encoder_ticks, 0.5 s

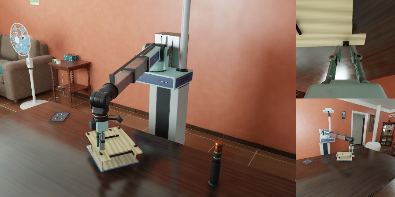R joints -16 86 205 208 -1 -85 46, 890 242 131, 2 -2 -100, 49 87 0, 26. Torso joints 690. Base. Camera 1731 1055 792, -78 -52 -35, -56 83 3
1861,3026,205,208,2034,1081,2570,26,690,0,0,2048

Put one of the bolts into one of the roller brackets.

1874,3033,175,178,1958,1121,2354,26,690,0,0,2048
